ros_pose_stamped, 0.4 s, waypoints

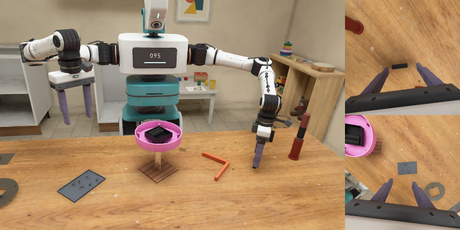R 469 -301 268, 0 0 -100, 59 -81 0, 68. L 479 412 48, 0 0 -100, 86 -51 0, 98. Base. Camera 1258 -123 655, -88 17 -44, 17 98 4
right_pose: {position: {x: 0.4689, y: -0.3008, z: 0.2683}, orientation: {x: -0.951, y: -0.309, z: 0.001, w: 0.001}}
right_gripper: {position: 0.0683}
left_pose: {position: {x: 0.4791, y: 0.4120, z: 0.0477}, orientation: {x: -0.870, y: -0.494, z: 0.000, w: 0.001}}
left_gripper: {position: 0.0982}
base: {forward: 0.0000, left: 0.0000, turn_left: 0.000}

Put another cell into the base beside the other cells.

right_pose: {position: {x: 0.4691, y: -0.3007, z: 0.2682}, orientation: {x: -0.951, y: -0.309, z: 0.001, w: 0.001}}
left_pose: {position: {x: 0.4698, y: 0.4161, z: 0.0396}, orientation: {x: -0.872, y: -0.490, z: 0.002, w: -0.003}}
left_gripper: {position: 0.0822}
